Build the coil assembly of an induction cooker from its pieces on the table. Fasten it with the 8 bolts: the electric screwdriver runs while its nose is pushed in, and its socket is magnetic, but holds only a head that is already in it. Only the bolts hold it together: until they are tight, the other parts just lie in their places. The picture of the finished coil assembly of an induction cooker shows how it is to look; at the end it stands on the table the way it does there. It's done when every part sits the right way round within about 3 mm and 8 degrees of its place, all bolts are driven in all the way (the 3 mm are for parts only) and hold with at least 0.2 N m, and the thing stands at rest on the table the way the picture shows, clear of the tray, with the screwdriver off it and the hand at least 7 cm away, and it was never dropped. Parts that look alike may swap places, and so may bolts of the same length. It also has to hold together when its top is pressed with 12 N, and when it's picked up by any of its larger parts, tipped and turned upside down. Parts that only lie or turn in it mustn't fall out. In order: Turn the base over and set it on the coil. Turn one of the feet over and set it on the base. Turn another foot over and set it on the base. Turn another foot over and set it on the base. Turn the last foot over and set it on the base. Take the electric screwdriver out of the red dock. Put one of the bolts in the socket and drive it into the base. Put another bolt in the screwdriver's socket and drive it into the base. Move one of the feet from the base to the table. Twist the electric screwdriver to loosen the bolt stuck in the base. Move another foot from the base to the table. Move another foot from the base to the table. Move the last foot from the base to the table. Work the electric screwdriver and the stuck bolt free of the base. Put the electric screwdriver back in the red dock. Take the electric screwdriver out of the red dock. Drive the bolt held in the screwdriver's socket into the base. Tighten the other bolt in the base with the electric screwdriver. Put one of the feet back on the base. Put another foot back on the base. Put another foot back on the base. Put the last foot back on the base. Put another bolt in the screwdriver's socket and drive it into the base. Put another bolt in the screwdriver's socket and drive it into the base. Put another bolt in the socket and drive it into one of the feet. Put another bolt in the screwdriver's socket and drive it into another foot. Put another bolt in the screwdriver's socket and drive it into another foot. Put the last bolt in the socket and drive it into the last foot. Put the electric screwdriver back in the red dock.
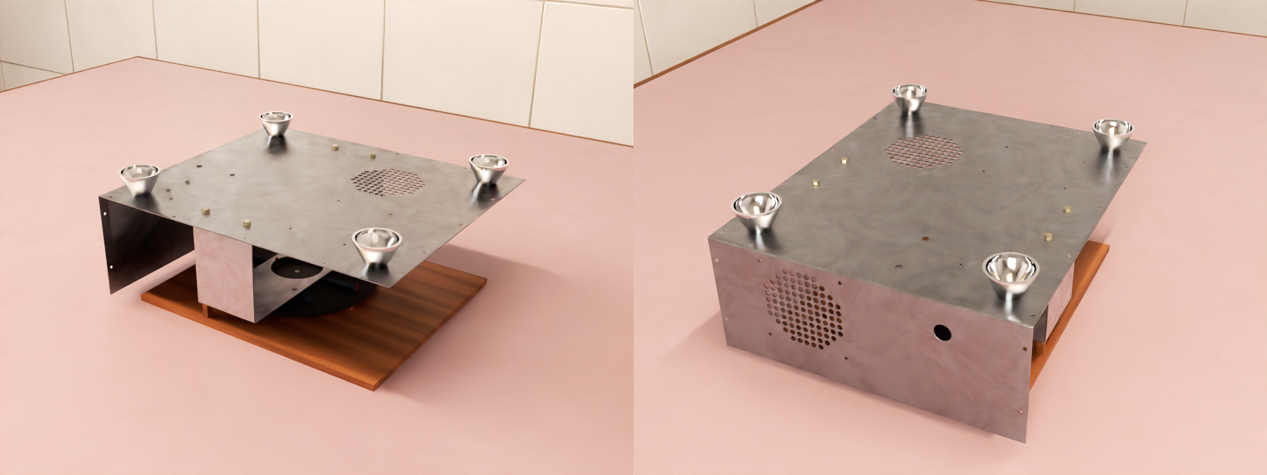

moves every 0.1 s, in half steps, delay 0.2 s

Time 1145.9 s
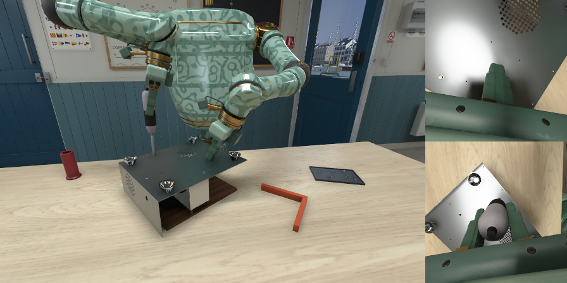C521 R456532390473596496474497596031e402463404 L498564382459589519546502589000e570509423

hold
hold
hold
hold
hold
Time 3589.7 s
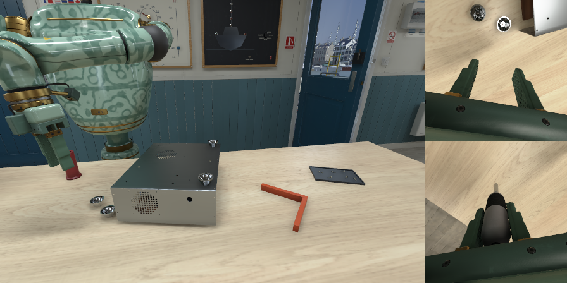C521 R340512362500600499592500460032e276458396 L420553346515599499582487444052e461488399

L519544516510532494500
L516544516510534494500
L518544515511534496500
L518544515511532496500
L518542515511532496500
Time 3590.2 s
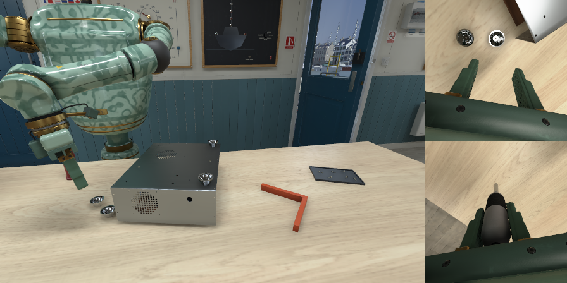C521 R340512362500600499592500460032e276458396 L425566349521598503559490420052e460495401

L516538516513534495500
L516540516511530496500
L518544510508524498500
L516540507506516499500
L512530504
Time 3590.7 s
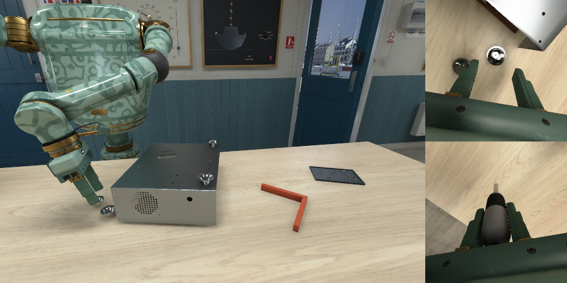C521 R340512362500600499592500460032e276458396 L431580353527596508530499405052e458502403

L507518503
L501506502
hold
hold
hold
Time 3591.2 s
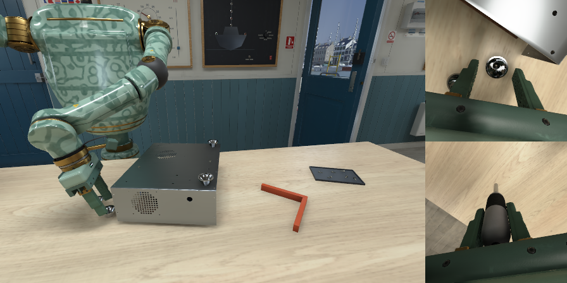C521 R340512362500600499592500460032e276458396 L432584354527596508528500404052e457505404

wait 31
L500504500
L503512501
L504518500
L505520501497500499500
L505516501
hold
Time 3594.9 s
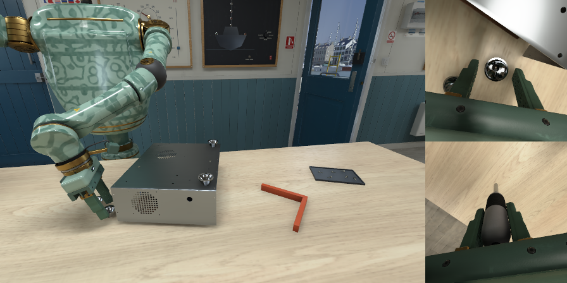C521 R340512362500600499592500460032e276458396 L433588354527596508528500404052e456507405

L501502502500500500479
hold
hold
L500498500
hold
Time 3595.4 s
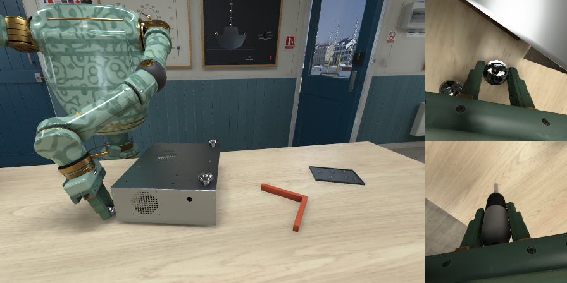C521 R340512362500600499592500460032e276458396 L434589354528596507528499404035e455507405

L500498500500500500495
hold
hold
hold
Le500522512
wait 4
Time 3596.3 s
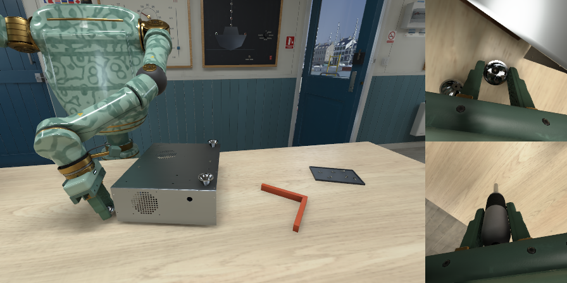C521 R340512362500600499592500460032e276458396 L434589354528596507528499404035e455510406

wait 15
L499496503
L500486500
L502472499
L502454499
L503436501
L507416503
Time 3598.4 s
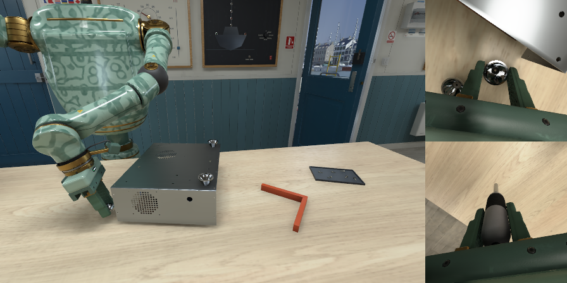C521 R340512362500600499592500460032e276458396 L434583354528596507528499404035e459508405

L509402504
L509398504
L511400503503500498500
L523404500
L540416497
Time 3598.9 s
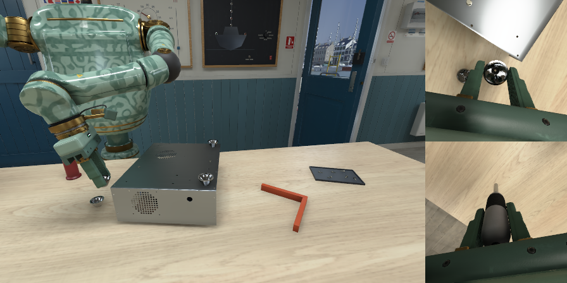C521 R340512362500600499592500460032e276458396 L436558354528596507527499404035e469495403

L552452497
L554490496
L540530497502498499500
L522556498
L510556501
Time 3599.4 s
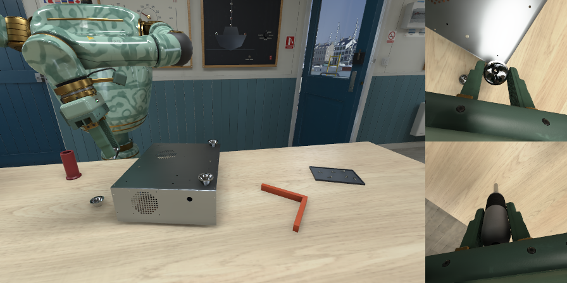C521 R340512362500600499592500460032e276458396 L447548353528596508528500404035e477490405

L504544502
L499534503
L499524503
L499512503
hold
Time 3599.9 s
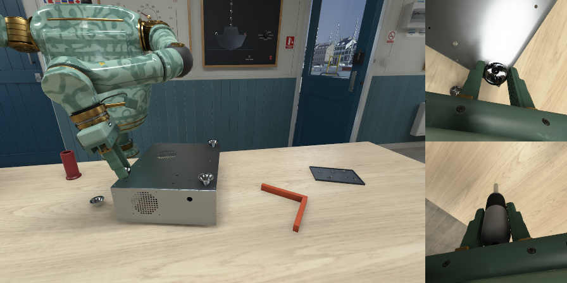C521 R340512362500600499592500460032e276458396 L449561353529595509528500404035e475497406

hold
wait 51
L503500501
L503502501
hold
L501502502
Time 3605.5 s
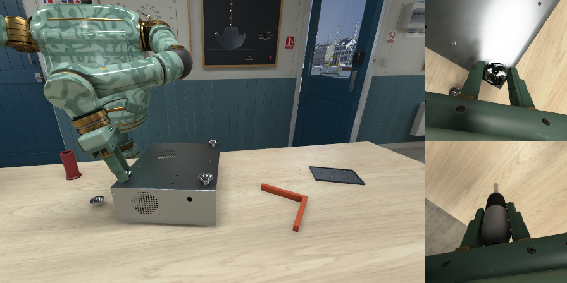C521 R340512362500600499592500460032e276458396 L450562353529595509528500404035e476498406

hold
hold
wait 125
L498500501500500500517
hold
hold
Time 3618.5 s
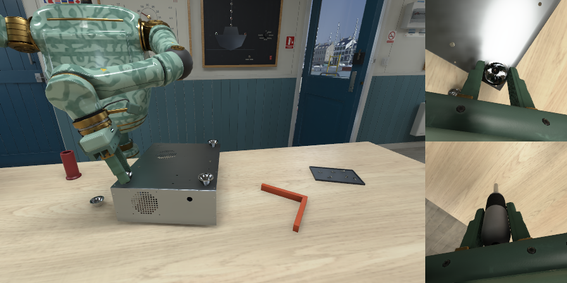C521 R340512362500600499592500460032e276458396 L450563353529595509528500404035e475498406

L501498502
L501496502
L501486502
L499472503
L497458502
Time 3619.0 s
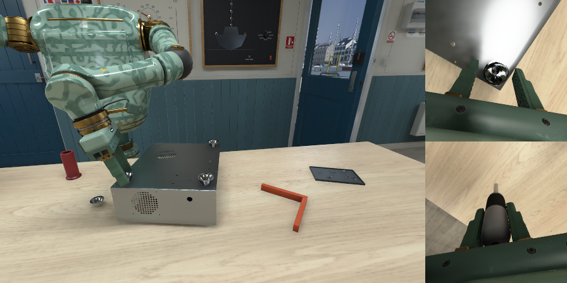C521 R340512362500600499592500460032e276458396 L450562353529595509528500404052e476497406

L490452503500496500500
L471466510499484503500
L450490518498474504500
L437520519496468505500
L433544521496464505500
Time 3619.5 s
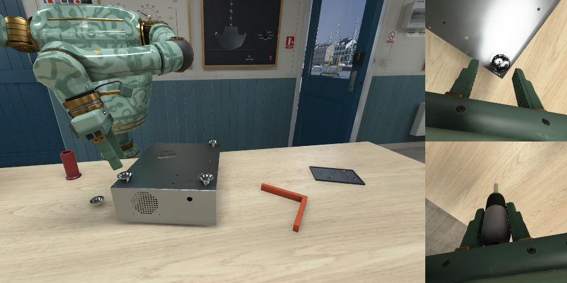C521 R340512362500600499592500460032e276458396 L441554356525596510541499409052e475492404

L433556521498464504500
L437556519498464504500
L439560518498464504500
L444566519499466505500
L458566516498472504500
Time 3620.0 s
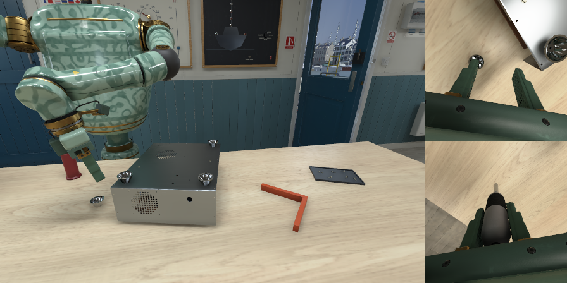C521 R340512362500600499592500460032e276458396 L423570361517597516570499429052e464500403

L475560513499478503500
L493548511499488503500
L501536509498496501500
L503518505
hold
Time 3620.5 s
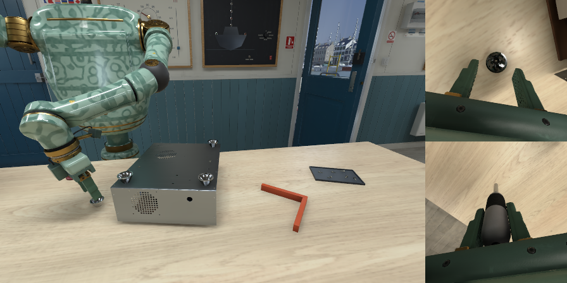C521 R340512362500600499592500460032e276458396 L419584364513597518580500440052e457508405

hold
hold
hold
L501500502
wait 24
L504506502
L505516504
L505522504
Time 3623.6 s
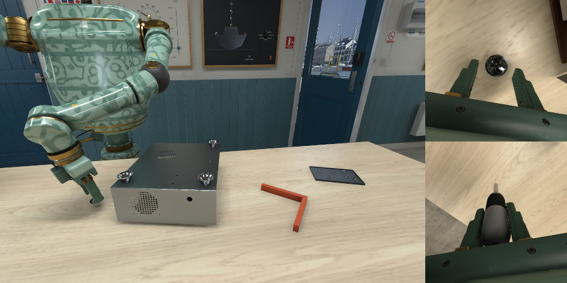C521 R340512362500600499592500460032e276458396 L419584364513598518580500439052e458509406

L503522505
L502514503
L501504502500500500479
hold
hold
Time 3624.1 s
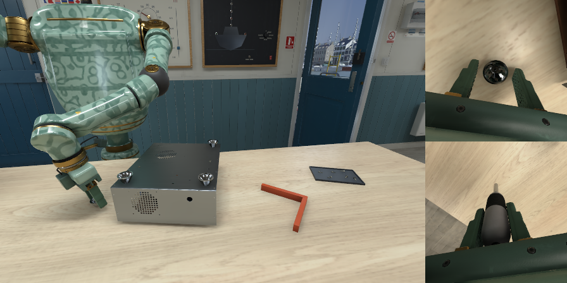C521 R340512362500600499592500460032e276458396 L420589365514597518580500439047e457511407

hold
L498498501500500500495
hold
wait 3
Le501514509
hold
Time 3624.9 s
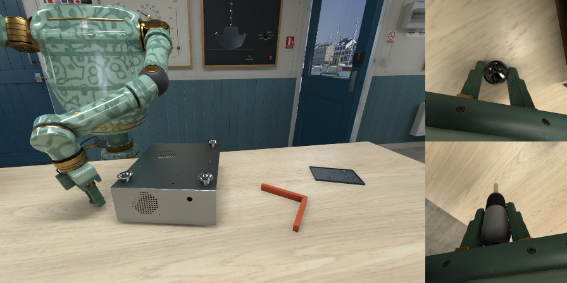C521 R340512362500600499592500460032e276458396 L420589365514597518580500439035e456511407

L501500502
hold
hold
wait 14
L501490502
L502476503
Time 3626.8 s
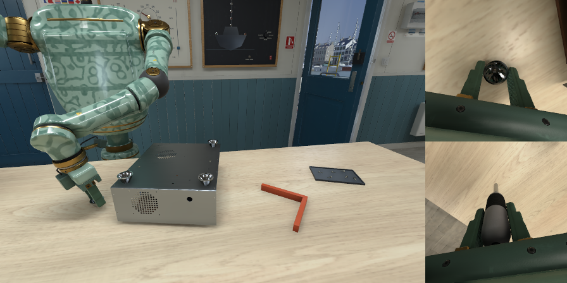C521 R340512362500600499592500460032e276458396 L420589365514597518580500439035e456513408

L504460507500498500500
L508446514
L513430525500496500500
L519418535502492499500
L529418545502490499500
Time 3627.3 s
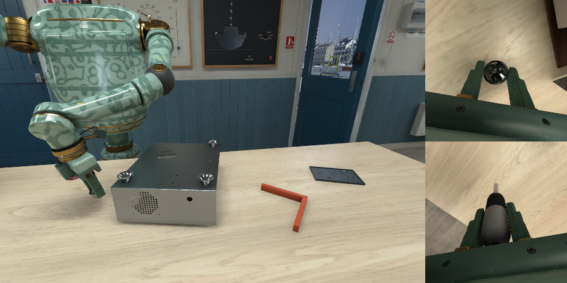C521 R340512362500600499592500460032e276458396 L422577368513598517581499441035e466508407

L537426555503492498500
L547442563504492500500
L553456569504492500500
L555464577503492498500
L554470582503492498500
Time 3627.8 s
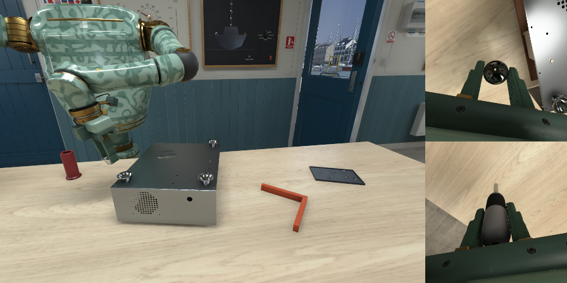C521 R340512362500600499592500460032e276458396 L431560381512598518585499447035e486497412

L553474585502490499500
L556476583502490499500
L553492578503492498500
L548512572503494498500
L535526554502494499500e531516551
